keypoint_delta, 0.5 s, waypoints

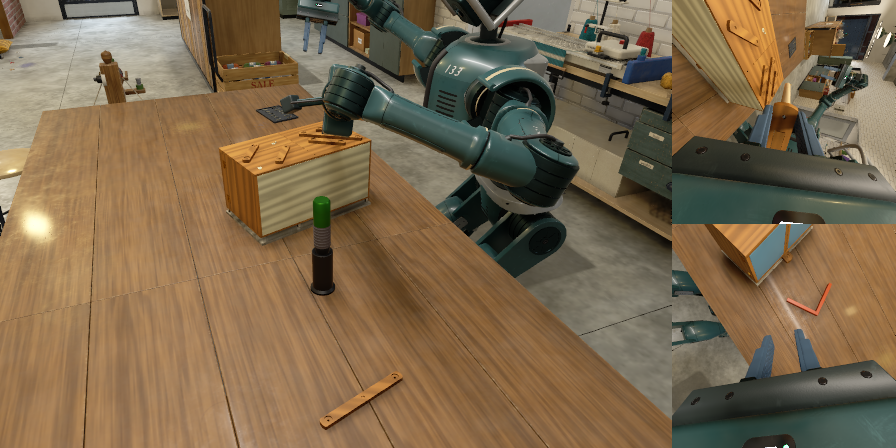R -62 312 1405, -14 90 -40, -99 -17 -3, 30. L -2 304 892, -10 40 91, 13 -90 42, 31. Base. Camera 1373, 0 53 85, 100 0 0

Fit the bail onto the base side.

R500500500 L408475673498569468501509487 B500500500
